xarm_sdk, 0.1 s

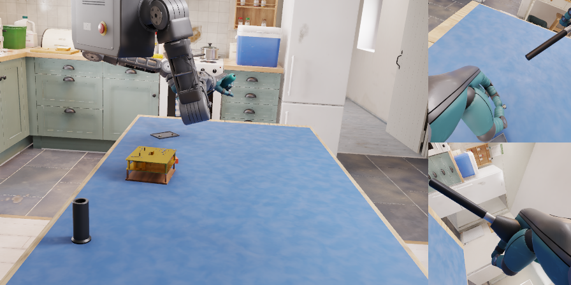R 573 -57 232, 74 -32 -59, 67 45 60, 0, tips 14 33 123, 19 38 121, 6 42 77, -10 38 74. L 475 143 129, -46 -54 -71, -89 29 36, 0, tips 18 -38 106, 20 -52 108, 7 -44 63, -10 -43 56. Base. Camera -886 -1397 567, 69 67 -28, 71 -70 6
right.set_servo_cartesian([572.8, -57.4, 231.8, 134.7, 32.9, 95.0])
right.set_gripper_position(0)
right.move_thumb(13.8, 32.8, 122.8)
right.move_index(18.9, 38.5, 120.8)
right.move_middle(6.1, 41.8, 76.8)
right.move_ring(-9.7, 38.1, 74.1)
left.set_servo_cartesian([475.4, 143.5, 128.5, 152.7, -37.5, -90.5])
left.set_gripper_position(0)
left.move_thumb(17.7, -37.9, 105.8)
left.move_index(19.5, -51.7, 107.7)
left.move_middle(6.7, -44.4, 63.4)
left.move_ring(-10.1, -42.8, 56.4)
base.move(0.0, 0.0, 0.0)

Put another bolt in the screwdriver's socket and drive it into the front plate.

right.set_servo_cartesian([569.6, -54.7, 213.9, 133.7, 32.6, 95.8])
right.move_thumb(30.1, 70.2, 103.6)
right.move_index(24.8, 14.8, 103.9)
right.move_middle(6.5, 42.4, 71.9)
right.move_ring(-9.8, 40.3, 66.1)
left.set_servo_cartesian([494.3, 134.1, 129.7, 144.6, -43.3, -83.0])
left.move_thumb(17.8, -41.5, 104.2)
left.move_index(20.2, -47.8, 105.4)
left.move_middle(6.8, -44.4, 63.4)
left.move_ring(-10.1, -42.1, 56.9)
base.move(0.1, 0.0, 0.0)
